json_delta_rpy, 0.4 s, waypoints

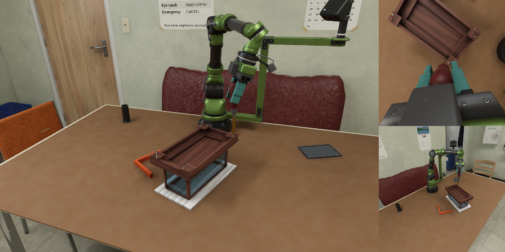R 345 159 312, 16 -28 -95, -87 -49 0, 39. Camera 1206 332 625, -84 -33 -43, -35 94 -3

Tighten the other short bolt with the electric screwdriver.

{"arm": {"position": {"x": 149.5, "y": -33.0, "z": 20.5}, "rotation": {"roll": 2.8, "pitch": -0.2, "yaw": 22.2}, "grip": 0.30}}
